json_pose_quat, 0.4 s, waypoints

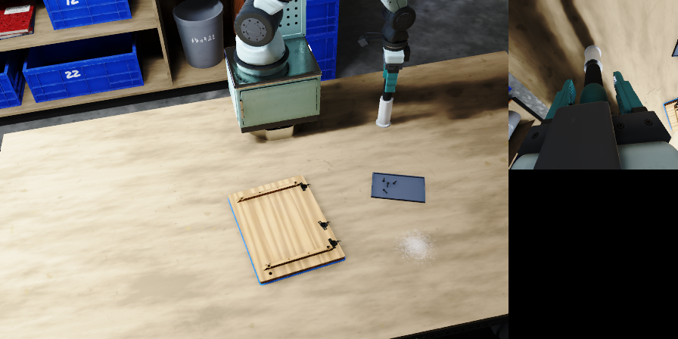R 98 338 166, 0 0 -100, 97 -26 0, 64. Camera 1352 -247 1173, -70 9 -71, 18 98 -6
{"arm": {"position": [0.098, 0.338, 0.166], "rotation": [0.002, 0.794, 0.608, -0.001], "gripper": 0.064}}

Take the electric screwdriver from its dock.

{"arm": {"position": [0.098, 0.337, 0.166], "rotation": [0.001, 0.794, 0.608, 0.000], "gripper": 0.021}}
